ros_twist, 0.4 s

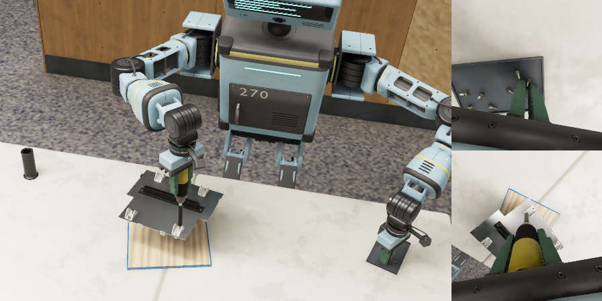R 581 -184 285, 0 0 -100, 82 -58 0, 35. L 454 420 18, 0 -1 -100, 78 -63 0, 7. Base. Camera 1718 47 1291, -79 -9 -60, -16 98 7

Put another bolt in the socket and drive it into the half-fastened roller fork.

right_twist: {linear: {x: 0.001, y: 0.000, z: -0.012}, angular: {x: 0.00, y: 0.00, z: 0.00}}
right_gripper: {position: 0.025}
left_twist: {linear: {x: 0.004, y: 0.002, z: -0.006}, angular: {x: 0.00, y: 0.00, z: 0.00}}
left_gripper: {position: 0.009}
cmd_vel: {linear: {x: 0.000, y: 0.000}, angular: {z: 0.000}}
